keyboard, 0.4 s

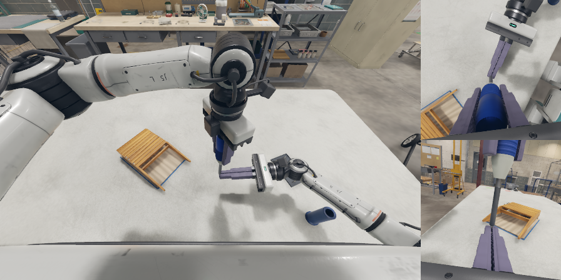R 45 494 220, -98 19 0, 0 0 100, 2. L 33 351 220, 0 100 0, 49 0 -87, 37. Base. Head 0 52. Camera 609, 0 79 62, 100 0 0

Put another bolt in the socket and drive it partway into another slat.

R> f1 z15 L> x37
